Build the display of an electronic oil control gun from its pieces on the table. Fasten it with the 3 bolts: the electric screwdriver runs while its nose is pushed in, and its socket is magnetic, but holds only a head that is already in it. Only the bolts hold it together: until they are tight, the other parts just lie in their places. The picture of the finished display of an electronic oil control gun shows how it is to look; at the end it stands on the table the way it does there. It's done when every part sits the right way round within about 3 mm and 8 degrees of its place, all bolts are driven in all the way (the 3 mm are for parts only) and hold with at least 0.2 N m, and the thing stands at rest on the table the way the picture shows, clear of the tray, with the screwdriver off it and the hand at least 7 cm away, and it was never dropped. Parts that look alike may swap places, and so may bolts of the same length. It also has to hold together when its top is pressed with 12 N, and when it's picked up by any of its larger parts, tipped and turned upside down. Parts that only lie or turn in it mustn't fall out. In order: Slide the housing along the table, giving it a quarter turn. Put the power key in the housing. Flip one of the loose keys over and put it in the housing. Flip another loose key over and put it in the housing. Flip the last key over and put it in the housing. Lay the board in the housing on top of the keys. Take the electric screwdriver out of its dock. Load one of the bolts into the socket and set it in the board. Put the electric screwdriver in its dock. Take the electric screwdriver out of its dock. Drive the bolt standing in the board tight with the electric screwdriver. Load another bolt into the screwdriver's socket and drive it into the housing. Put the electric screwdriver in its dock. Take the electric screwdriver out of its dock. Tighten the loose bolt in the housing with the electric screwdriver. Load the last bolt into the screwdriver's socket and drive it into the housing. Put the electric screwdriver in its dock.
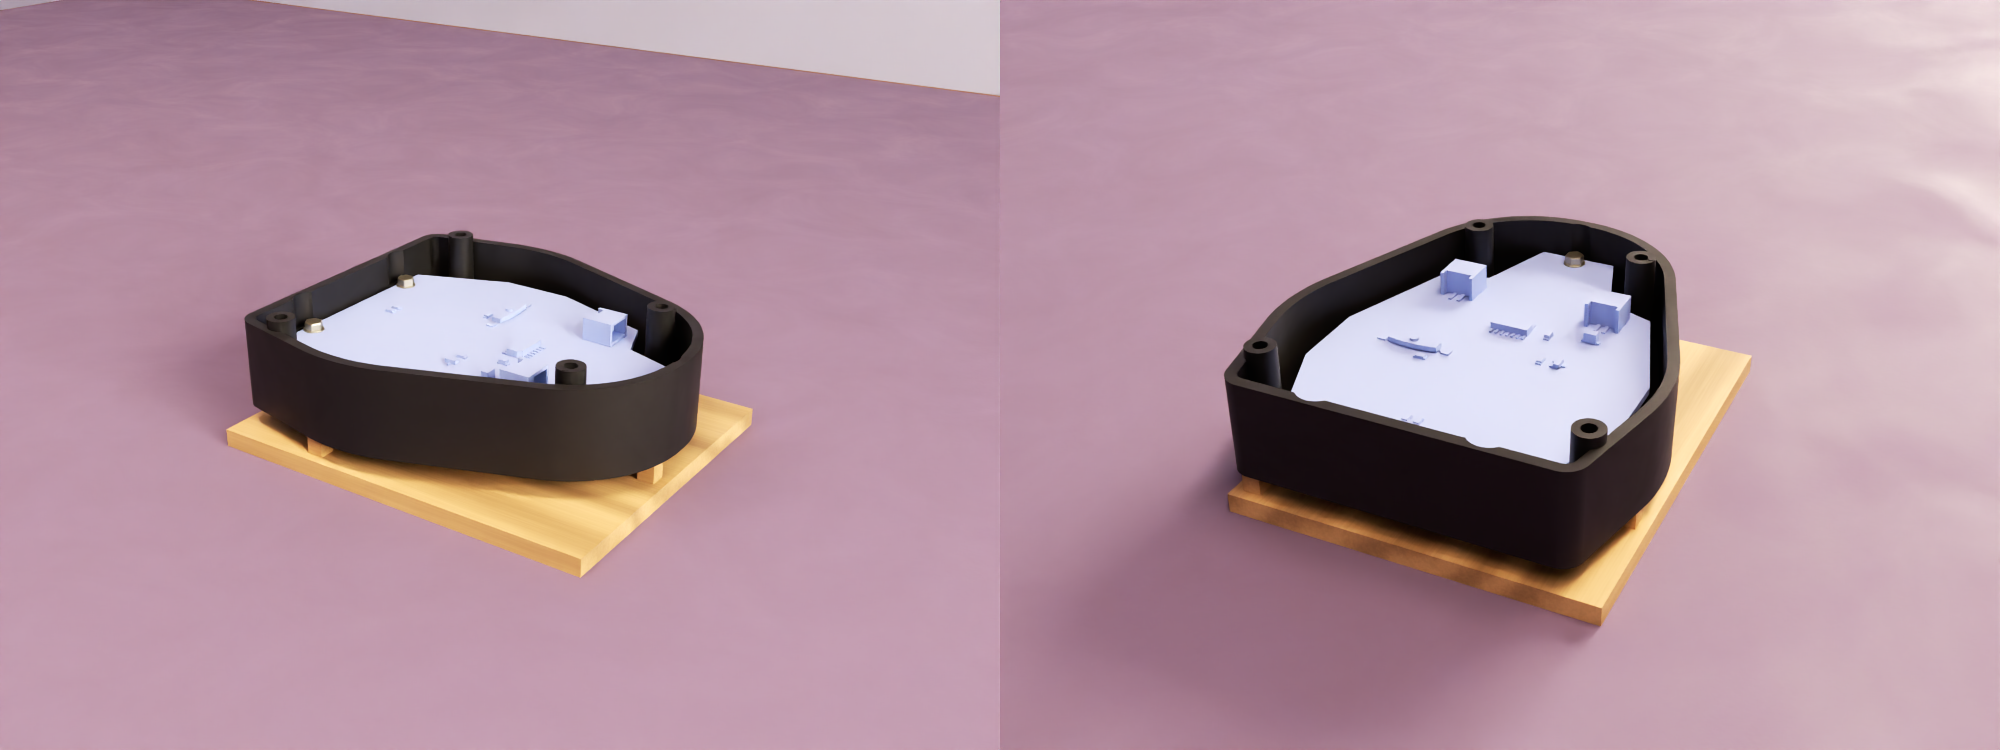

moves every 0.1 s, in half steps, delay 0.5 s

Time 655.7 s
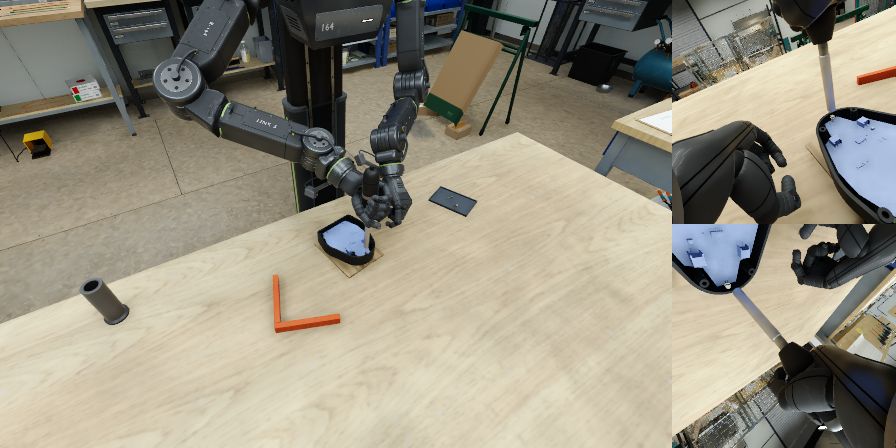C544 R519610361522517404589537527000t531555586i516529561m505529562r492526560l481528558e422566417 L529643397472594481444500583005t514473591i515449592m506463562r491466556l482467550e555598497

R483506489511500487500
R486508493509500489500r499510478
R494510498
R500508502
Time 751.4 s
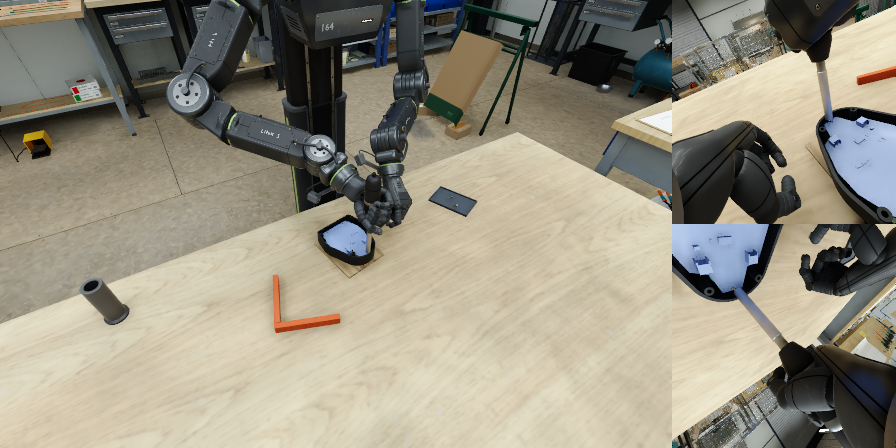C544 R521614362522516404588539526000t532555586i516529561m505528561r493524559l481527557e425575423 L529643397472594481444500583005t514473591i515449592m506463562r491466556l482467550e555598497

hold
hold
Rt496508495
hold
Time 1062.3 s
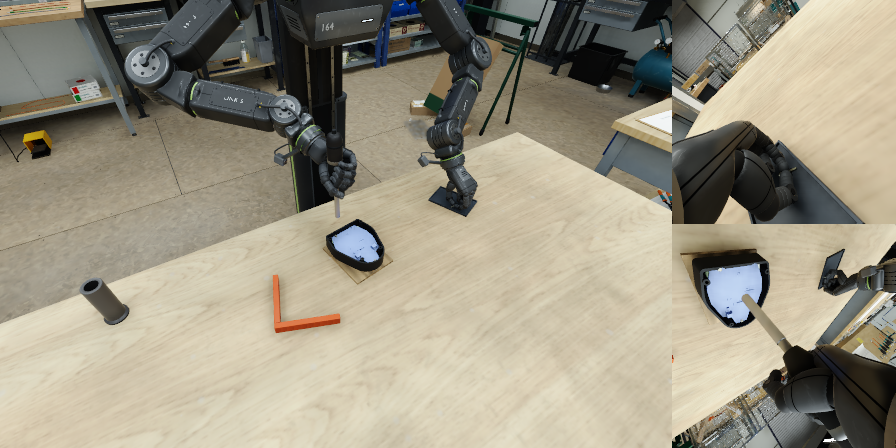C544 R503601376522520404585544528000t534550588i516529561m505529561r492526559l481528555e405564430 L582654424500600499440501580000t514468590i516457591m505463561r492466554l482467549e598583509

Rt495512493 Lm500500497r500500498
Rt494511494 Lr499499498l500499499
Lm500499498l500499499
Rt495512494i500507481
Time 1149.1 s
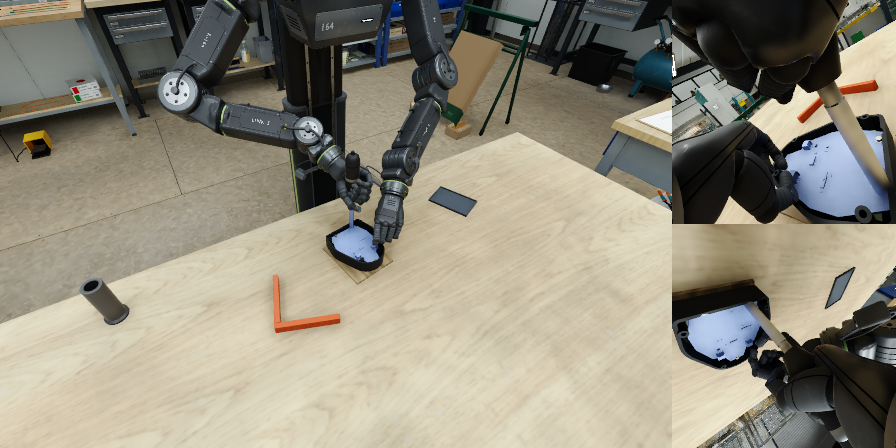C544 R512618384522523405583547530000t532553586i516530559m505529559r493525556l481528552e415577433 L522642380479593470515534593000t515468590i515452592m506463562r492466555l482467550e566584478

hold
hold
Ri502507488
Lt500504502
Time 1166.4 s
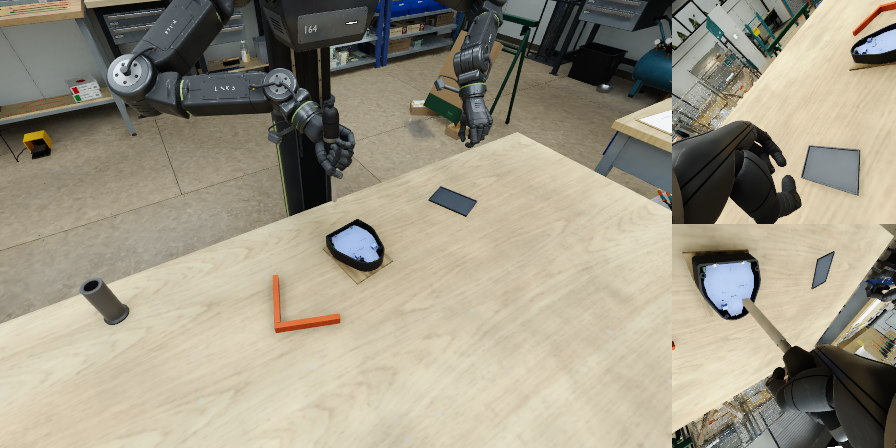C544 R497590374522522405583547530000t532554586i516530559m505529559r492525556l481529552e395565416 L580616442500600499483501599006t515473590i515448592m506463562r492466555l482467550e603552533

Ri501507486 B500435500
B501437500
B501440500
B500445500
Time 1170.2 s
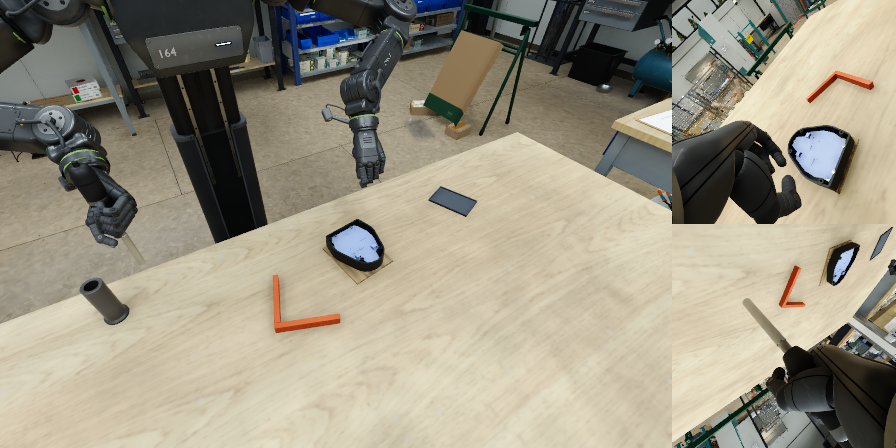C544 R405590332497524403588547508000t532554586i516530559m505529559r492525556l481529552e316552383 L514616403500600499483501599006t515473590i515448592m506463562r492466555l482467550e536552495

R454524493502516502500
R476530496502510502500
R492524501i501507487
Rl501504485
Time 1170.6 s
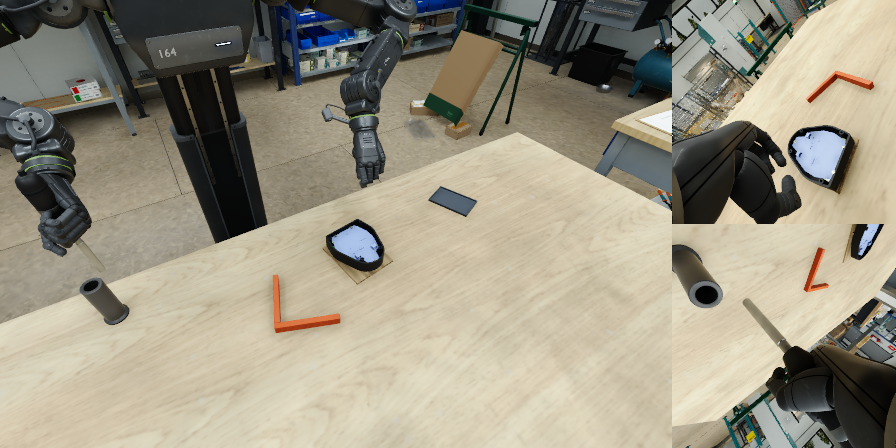C544 R386592328477524406588547490000t532554586i517530559m505529559r492525556l481529552e310538385 L514616403500600499483501599006t515473590i515448592m506463562r492466555l482467550e536552495

hold
Rt497509495
hold
hold
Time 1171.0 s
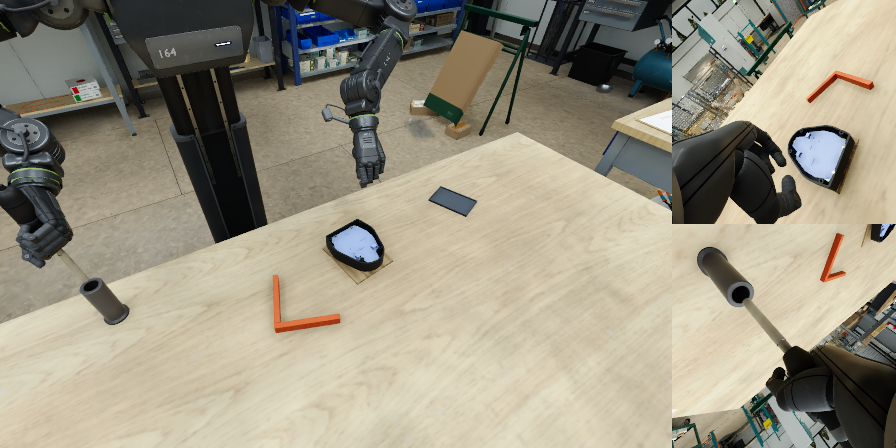C544 R380597327470524408586548484000t532554586i517530559m505529559r492525556l480529552e310538386 L514616403500600499483501599006t515473590i515448592m506463562r492466555l482467550e536552495

hold
hold
R500498502500500498500
Ri500507486r500509485
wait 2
Rm500506486
Rt496509494
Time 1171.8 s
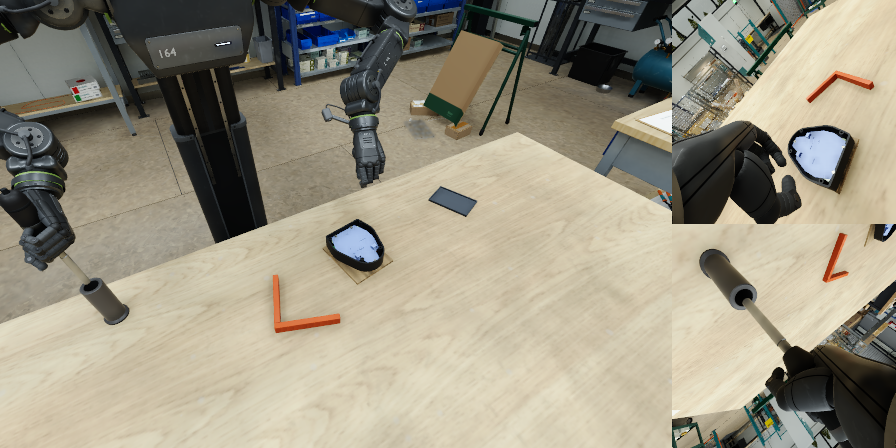C544 R380597327469524408586548484000t533553586i517530559m505529559r492525556l481529552e310539386 L514616403500600499483501599006t515473590i515448592m506463562r492466555l482467550e536552495

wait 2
R500506502t496509495
R500514502
R500526502
R500534502
R500544502i501507487
R502554504
R502560504
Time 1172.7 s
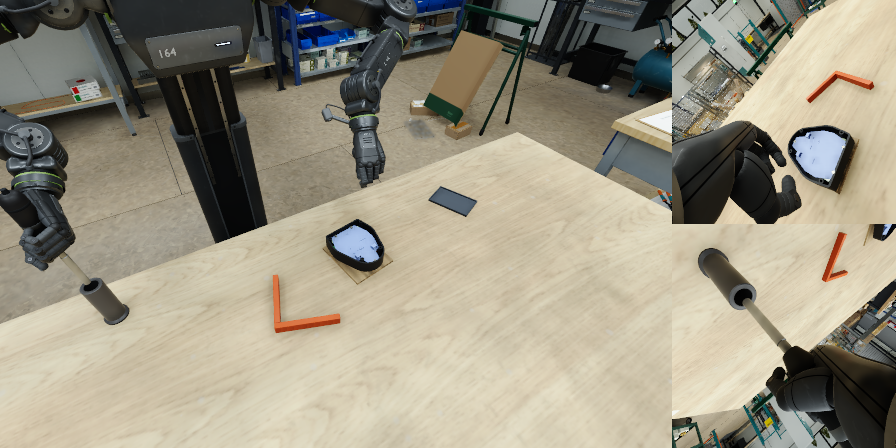C544 R380598327469524408586548484000t532554586i516530559m505529559r493525556l481529552e310540386 L514616403500600499483501599006t515473590i515448592m506463562r492466555l482467550e536552495

R500562504
R500558504
R500550504
R500530504
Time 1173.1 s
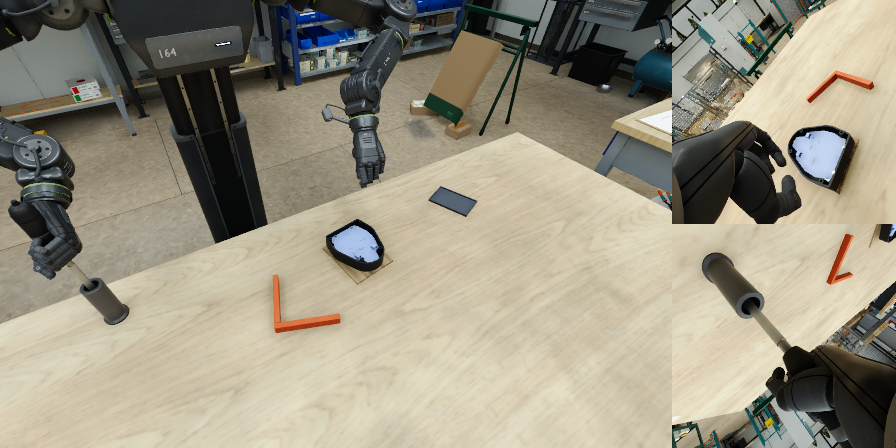C544 R380605327469524408586548484000t532554586i516530559m505529559r493525556l480529552e311547387 L514616403500600499483501599006t515473590i515448592m506463562r492466555l482467550e536552495

hold
hold
hold
hold
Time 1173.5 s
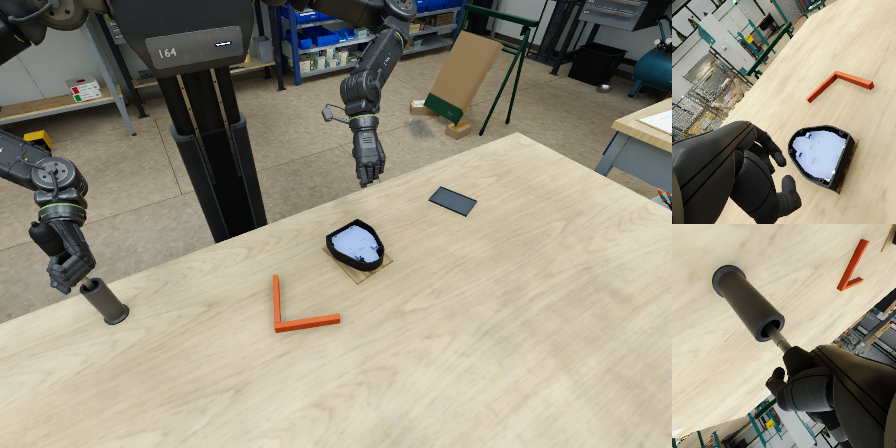C544 R380616327469524408586548484000t532554586i516530559m505529559r493525556l480529552e313556389 L514616403500600499483501599006t515473590i515448592m506463562r492466555l482467550e536552495

Ri502507486
hold
hold
hold
Rr499509484
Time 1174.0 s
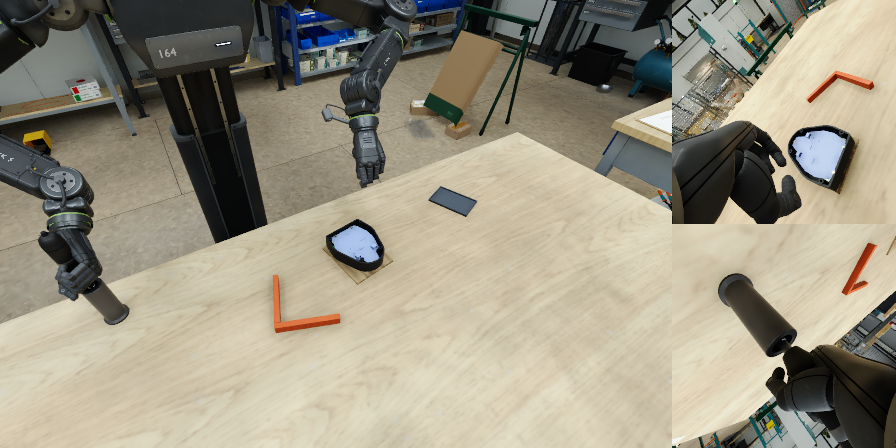C544 R380619327469524408586548484000t532554586i517530559m505529559r493525556l480529552e313557390 L514616403500600499483501599006t515473590i515448592m506463562r492466555l482467550e536552495

R500502502
R500506500
R500510500i501507486
R500510500
R500510502l502504485
R500510502
R500510504
R500510504
R500510504
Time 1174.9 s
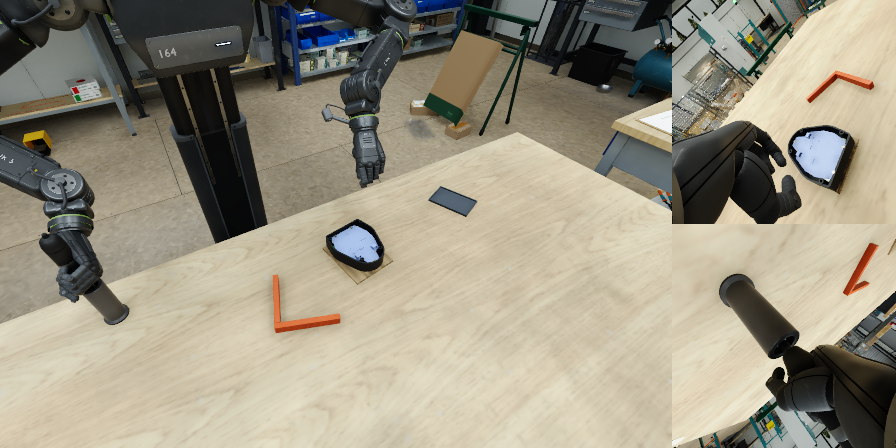C544 R380621327469524408586548484000t532554586i517530559m505529559r493525556l480529552e314558390 L514616403500600499483501599006t515473590i515448592m506463562r492466555l482467550e536552495

R500510502i500507486
R500508502
R500498502500500500500
hold
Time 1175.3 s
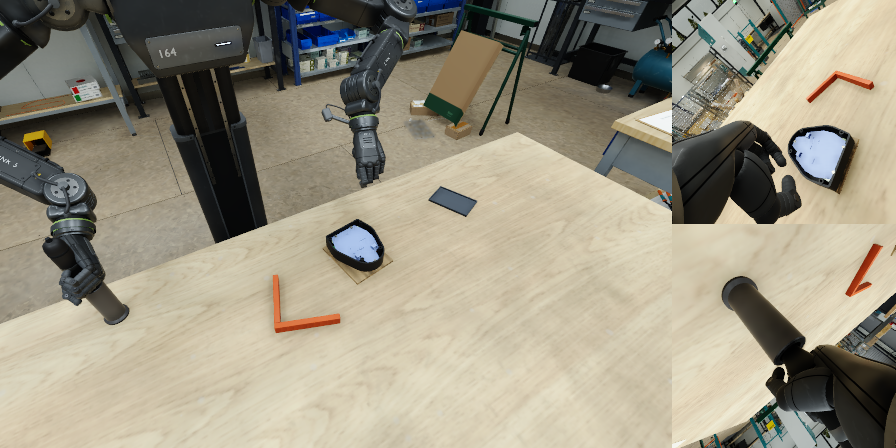C544 R380623327469524408586548484000t532554586i517530559m505529559r493525556l481529552e314560391 L514616403500600499483501599006t515473590i515448592m506463562r492466555l482467550e536552495

hold
hold
hold
hold
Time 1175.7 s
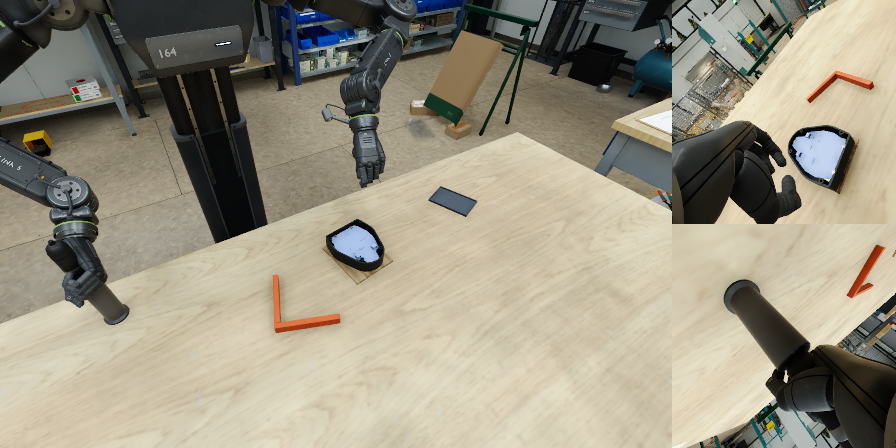C544 R380624327469524408586547484000t532554586i517530559m505529559r493525556l481529552e315561391 L514616404500600499483501599006t515473590i515448592m506463562r492466555l482467550e536552495

Ri501507487
Rt497501500i501503496m500502497r499504495l501501496
Rt497499502i500501501m500502498
Rt498488511i500502521m500501508r500502502l501500498
Rt491468518i501522541m500518534r499507523l501499512
Rt486451515i502550542m499540544r497531543l499513532
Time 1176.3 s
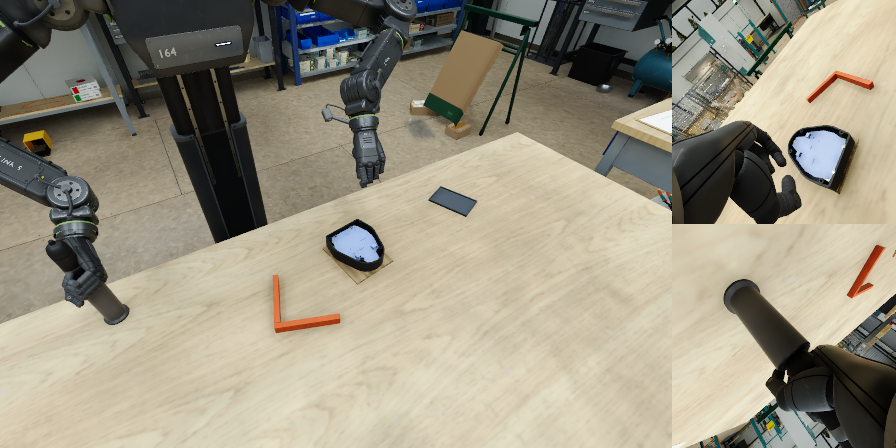C544 R380624327469524408586548484000t532554586i516530559m505529559r493525556l481529552e315561391 L514616403500600499483501599006t515473590i515448592m506463562r492466555l482467550e536552495

R498500500t486459507i503554522m499555533r498559540l494544536
Rt490471499i500532503r498555521l495557519
Rt491481495i499515496m500517501r500533502l498540502
Rt492486495m500509499r500513498l501517495
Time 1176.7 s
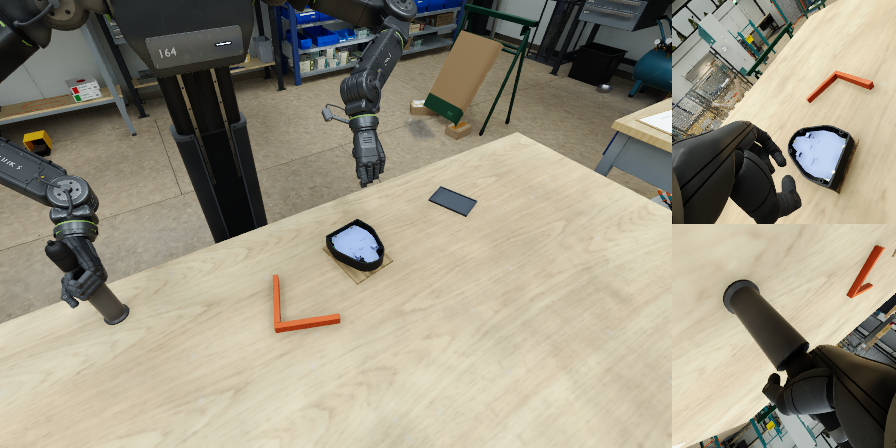C544 R380624327469524408586548484000t531537598i517532583m504531572r492527563l480528555e315561391 L514616404500600499483501599006t515473590i515448592m506463562r492466555l482467550e536552495

Rt493490496r500505499l501507497
hold
R496498502t498499500
R497496510l500502499
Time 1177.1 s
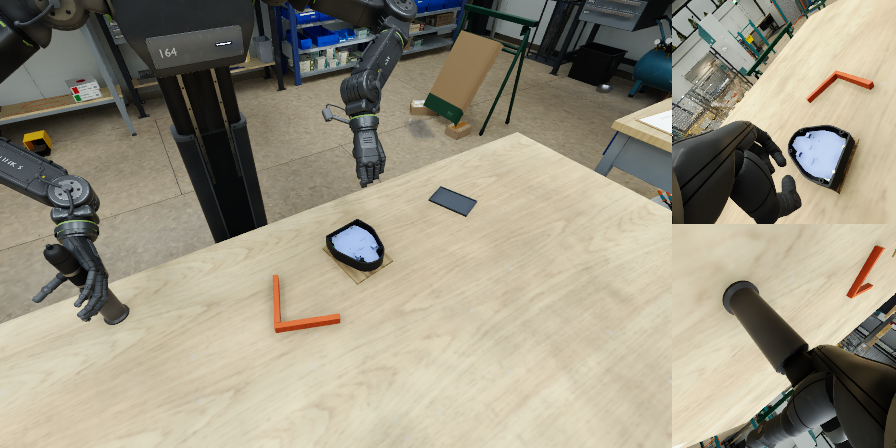C544 R380624327469524408586548484078t516493604i518583606m503584606r489585603l475580590e315561391 L514616404500600499483501599006t515473590i515448592m506463562r492466555l482467550e536552495

R499494518t500502501
R500492524t501503501
R502488528t503504502
R506486534
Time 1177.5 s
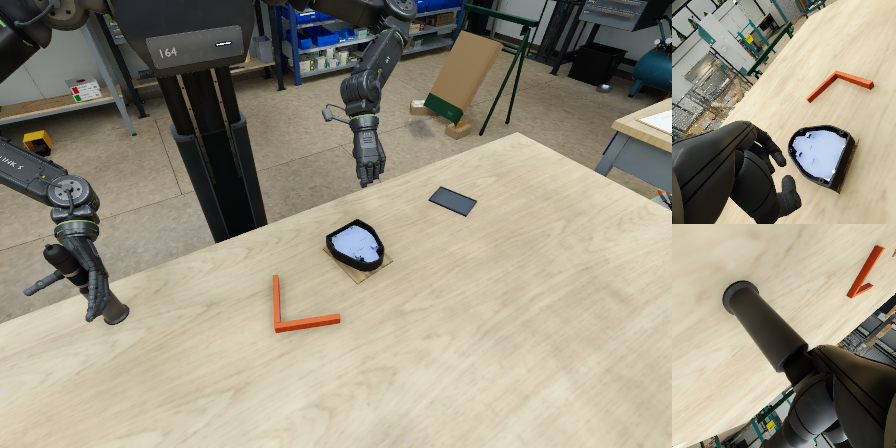C544 R380624327469524408586548484081t510484601i518585605m504589605r489590603l476587586e315561391 L514616404500600499483501599006t515473590i515448592m506463562r492466555l482467550e536552495

R507484547t502502501
R510480563
R511474575
R513472581
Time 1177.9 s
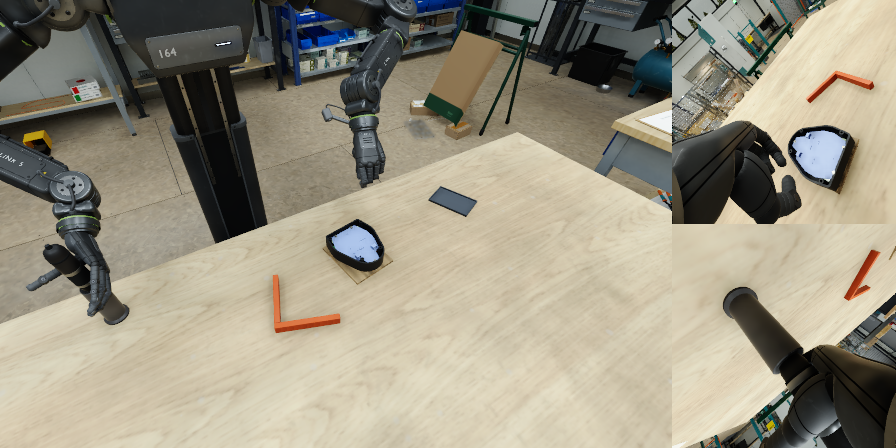C544 R380623331469524408586548484081t511487602i518585605m504589605r489590603l476588585e314560391 L514616403500600499483501599006t515473590i515448592m506463562r492466555l482467550e536552495

R513472577
R512476567
R509482551
R504490528
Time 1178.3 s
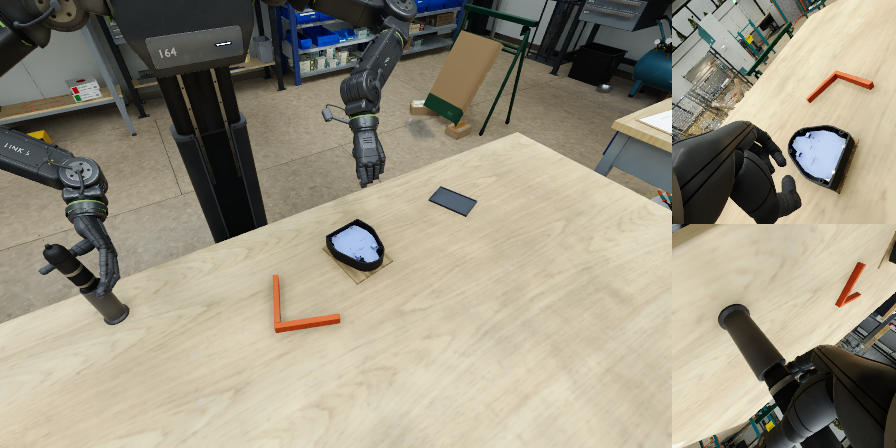C544 R382619341469524408586548484081t512489603i518586605m504589605r489590603l476588585e312559393 L514616403500600499483501599006t515473590i515448592m506463562r492466555l482467550e536552495

hold
hold
hold
hold
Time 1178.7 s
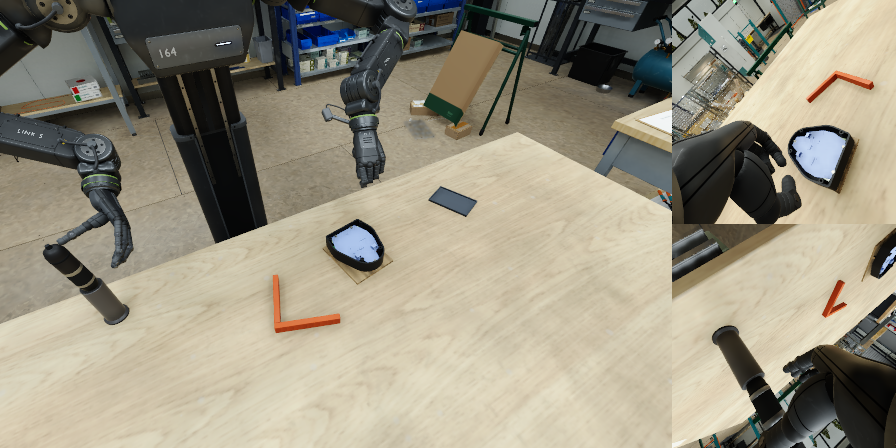C544 R384615353469524408586548484081t512489603i518586605m504589605r489590603l476588585e311560395 L514616404500600499483501599006t515473590i515448592m506463562r492466555l482467550e536552495

hold
hold
hold
hold
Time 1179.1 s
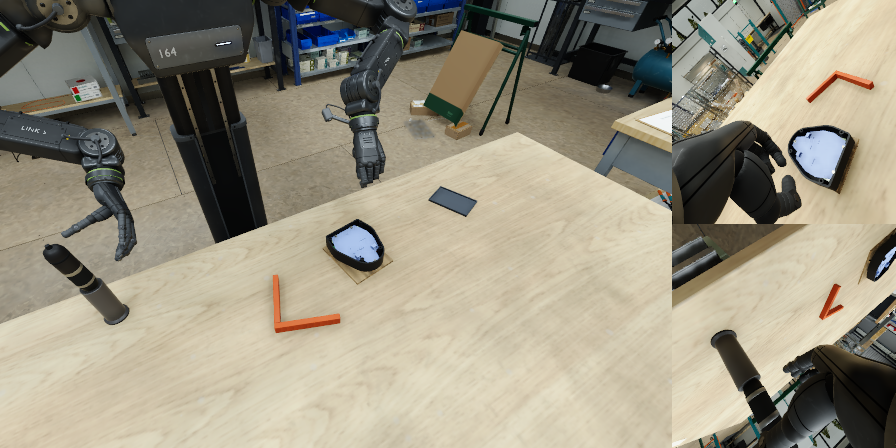C544 R385615354469524408586548484081t512489603i518586605m504589605r489590603l476588585e311560396 L514616403500600499483501599006t515473590i515448592m506463562r492466555l482467550e536552495

hold
hold
hold
hold
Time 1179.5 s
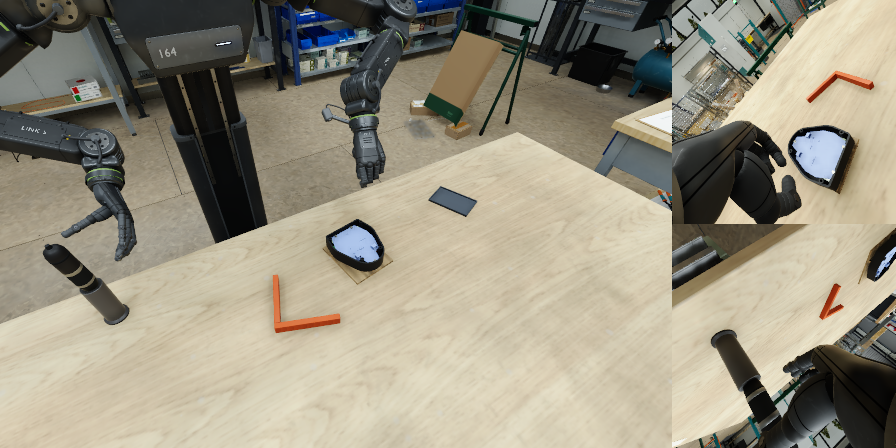C544 R385615354469524408586548484081t512489603i518586605m504589605r489590603l476588585e311560396 L514616403500600499483501599006t515473590i515448592m506463562r492466555l482467550e536552495

hold
hold
hold
hold
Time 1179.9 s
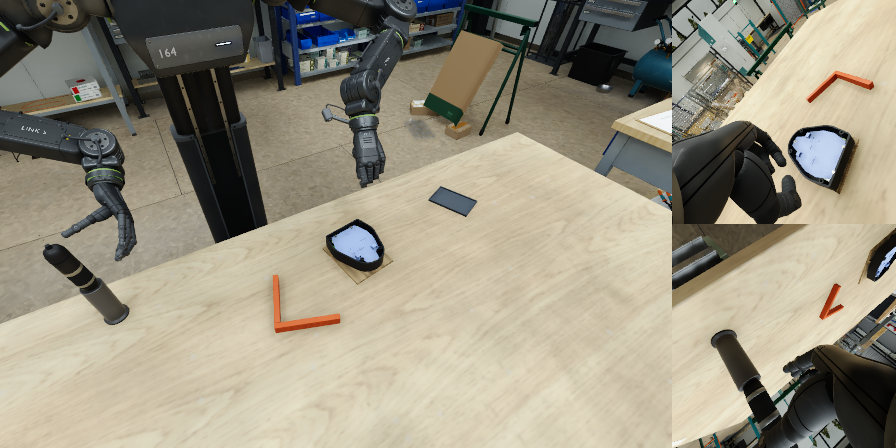C544 R385615354469524408586548484081t512489603i518586605m504589605r489590603l476588585e311560396 L514616403500600499483501599006t515473590i515448592m506463562r492466555l482467550e536552495

done
